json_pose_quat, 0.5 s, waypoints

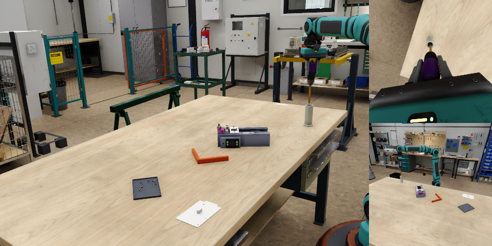R 427 -527 1042, 2 -1 -100, 87 50 1, 35. Base. Camera 182 1325 1361, 45 -84 -30, -89 -45 -5
{"arm": {"position": [0.427, -0.527, 1.042], "rotation": [0.008, 0.501, 0.865, 0.001], "gripper": 0.035}, "base": [0.000, 0.000, 0.000]}

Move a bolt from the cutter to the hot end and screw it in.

{"arm": {"position": [0.564, -0.385, 1.058], "rotation": [0.009, 0.626, 0.780, 0.004], "gripper": 0.000}}
